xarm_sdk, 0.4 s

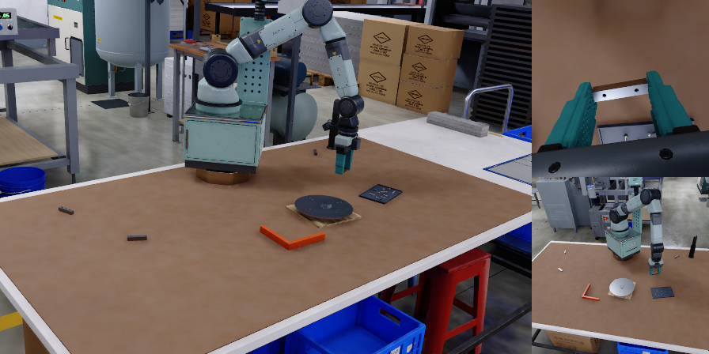R -4 417 66, 1 0 -100, -90 45 -1, 52. Camera 1976 261 739, -94 -5 -35, -8 99 7
arm.set_servo_cartesian([-3.9, 417.0, 66.5, -179.6, -0.1, -116.5])
arm.set_gripper_position(466)

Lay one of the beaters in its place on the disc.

arm.set_servo_cartesian([83.8, 416.1, 85.4, -179.7, 0.0, -126.4])
arm.set_gripper_position(376)
